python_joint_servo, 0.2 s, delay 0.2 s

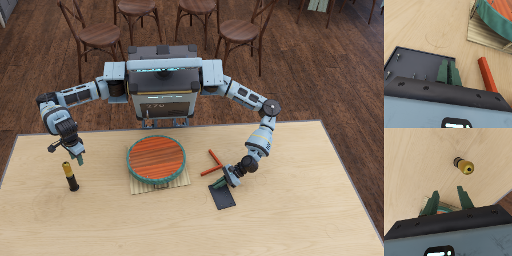R joints 114 71 -69 106 -86 107 -100, 456 -414 247, -1 0 -100, -71 -71 1, 44. L joints 85 65 -87 96 136 -39 94, 488 237 19, 16 -80 -57, -98 -20 0, 6. Torso joints 391. Base. Camera 1505 -17 1495, -70 8 -71, 9 100 3
right.servo_j([1.993, 1.244, -1.203, 1.851, -1.504, 1.874, -1.745])
right.gripper.move(0.044)
left.servo_j([1.491, 1.128, -1.512, 1.681, 2.373, -0.677, 1.640])
left.gripper.move(0.006)
torso.move(0.391)
base.move(0.000, 0.000, 0.000)

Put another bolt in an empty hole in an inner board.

right.servo_j([1.993, 1.243, -1.203, 1.850, -1.504, 1.874, -1.745])
left.servo_j([1.575, 1.181, -1.488, 1.774, 2.285, -0.734, 1.673])
left.gripper.move(0.000)
